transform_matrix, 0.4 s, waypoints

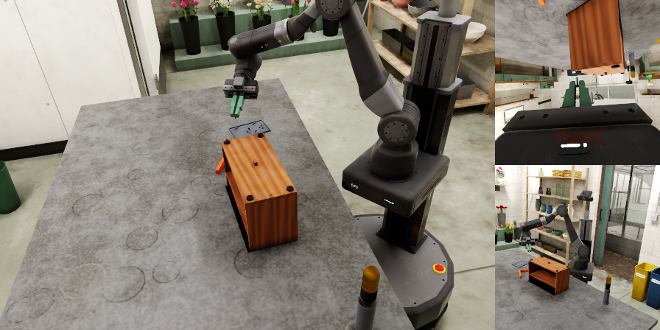R 388 -403 226, 79 43 -44, -49 87 -1, 6. Base. Camera 1167 478 867, -55 -60 -59, -69 72 -8
matrix: -0.383 -0.486 0.785 0.388 -0.224 0.874 0.432 -0.403 -0.896 -0.011 -0.444 0.226; gripper: 0.006
base: 0.000 0.000 0.000

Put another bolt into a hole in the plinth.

matrix: -0.102 -0.599 0.794 0.447 -0.120 0.800 0.588 -0.361 -0.988 -0.036 -0.153 0.215; gripper: 0.000
